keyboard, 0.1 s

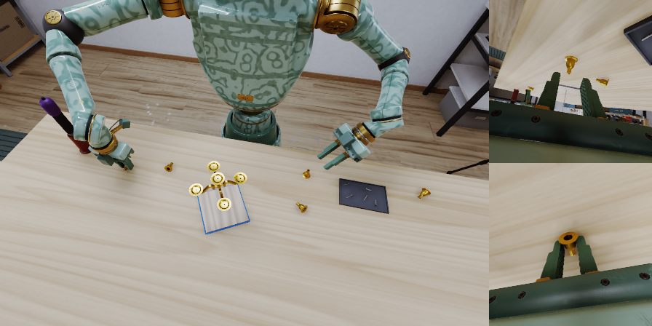R -403 674 458, 3 99 10, 97 0 -26, 21. L 261 623 441, -67 71 -21, 30 0 -95, 32. Base. Camera 690, 0 82 57, 100 0 0

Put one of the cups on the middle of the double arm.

R> r7 x2 L> a4 f3 s1
